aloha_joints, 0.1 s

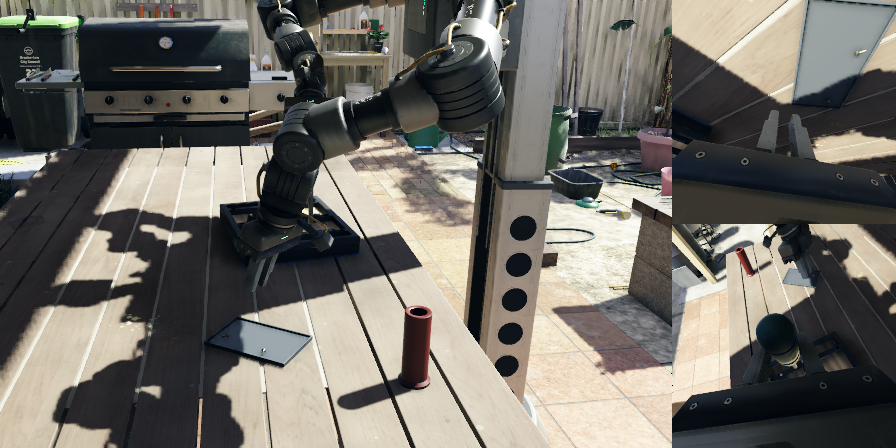R joints 76 10 -109 112 -21 -23 -100, 366 141 231, 0 76 -64, 100 0 0, 36. L joints 30 64 -54 92 -49 -15 61, 468 453 77, 29 -19 -94, 62 79 3, 16. Torso joints 853. Base. Camera 407 1458 543, -7 -94 -34, -100 7 2
[0.526, 1.118, -0.939, 1.607, -0.863, -0.270, 1.058, 0.15, 1.320, 0.175, -1.905, 1.960, -0.366, -0.395, -1.740, 0.33, 0.853, 0.000, 0.000, 0.000]

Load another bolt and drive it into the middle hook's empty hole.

[0.662, 1.016, -0.956, 1.410, -1.086, -0.314, 1.413, 0.12, 1.332, 0.174, -1.916, 1.965, -0.355, -0.395, -1.733, 0.24, 0.852, 0.000, 0.000, 0.000]
